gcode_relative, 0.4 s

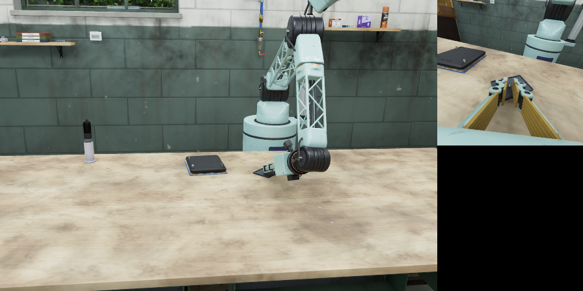R 519 -244 27, -91 -1 -42, -1 100 0, 15. Base. Camera 1873 -915 580, -91 30 -29, 31 95 2

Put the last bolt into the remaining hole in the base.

G91 G1 X0.0 Y0.0 Z0.0 A0.0 B-0.3 C0.0 S4.0
